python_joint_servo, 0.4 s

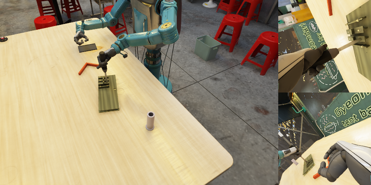R joints 41 14 -11 67 95 -70 5, 571 -80 130, -33 92 -19, 94 33 -4, 4, tips 18 33 106, 18 60 108, 6 44 74. L joints 100 59 -113 116 4 -66 28, 604 354 181, 55 73 -41, -79 61 3, 0, tips 67 -96 78, 21 -31 71, 5 -29 59. Torso joints 253. Base. Camera 839 1181 833, -36 -61 -71, -87 50 1
right.servo_j([0.721, 0.249, -0.195, 1.166, 1.653, -1.214, 0.094])
right.gripper.move(0.004)
right.move_thumb(0.018, 0.033, 0.106)
right.move_index(0.018, 0.060, 0.108)
right.move_middle(0.006, 0.044, 0.074)
left.servo_j([1.752, 1.035, -1.977, 2.018, 0.063, -1.152, 0.490])
left.gripper.move(0.000)
left.move_thumb(0.067, -0.096, 0.078)
left.move_index(0.021, -0.031, 0.071)
left.move_middle(0.005, -0.029, 0.059)
torso.move(0.253)
base.move(0.000, 0.000, 0.000)

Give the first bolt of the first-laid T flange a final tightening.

right.servo_j([0.720, 0.250, -0.195, 1.168, 1.654, -1.214, 0.095])
right.move_middle(0.006, 0.044, 0.073)
left.servo_j([1.756, 1.031, -1.973, 2.042, 0.054, -1.191, 0.476])
left.move_thumb(0.065, -0.096, 0.080)
left.move_index(0.021, -0.031, 0.065)
left.move_middle(0.005, -0.035, 0.057)
